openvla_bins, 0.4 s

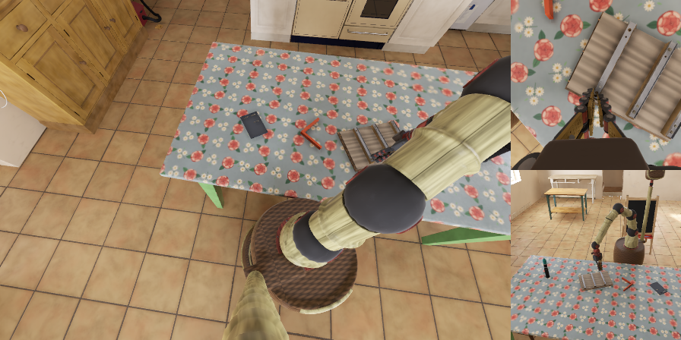R 552 -61 890, -16 29 94, 74 -60 31, 6. Base. Camera 1623, 0 -41 -91

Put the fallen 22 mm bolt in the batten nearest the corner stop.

129 129 132 128 128 128 0 128 128 128
